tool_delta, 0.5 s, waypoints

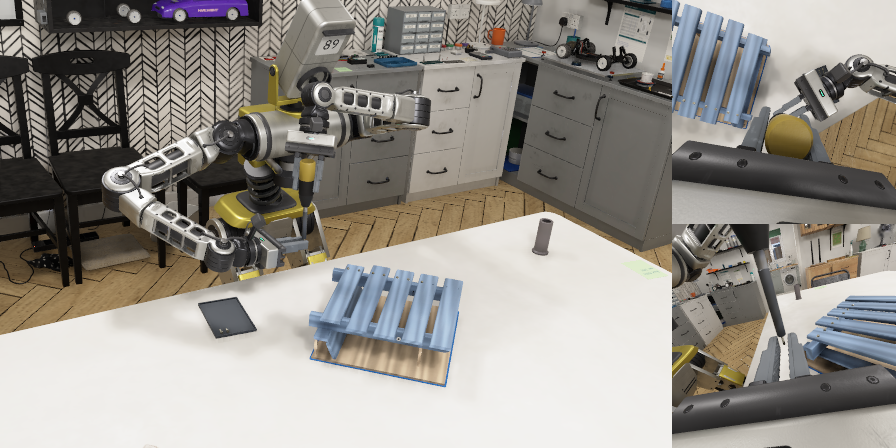R -26 789 1562, 83 7 55, 55 0 -84, 12. L -22 642 1559, -6 90 -43, -99 1 16, 36. Base. Camera 944, 3 42 90, 100 -7 0

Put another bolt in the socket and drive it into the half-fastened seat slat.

R492501457499491507500 L513458485505501489490 B500500500
